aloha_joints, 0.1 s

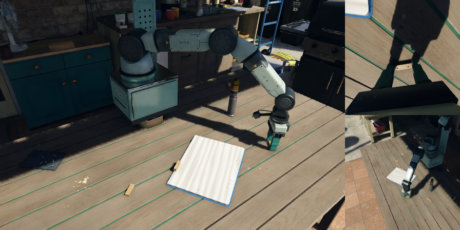R joints -38 76 -4 58 5 46 -15, 500 343 14, 0 0 -100, -75 66 0, 49. Camera 930 -479 697, -69 47 -55, 56 83 1
[-0.668, 1.320, -0.062, 1.015, 0.089, 0.810, -0.261, 0.52]

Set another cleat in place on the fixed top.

[-0.668, 1.320, -0.062, 1.015, 0.089, 0.810, -0.261, 0.39]
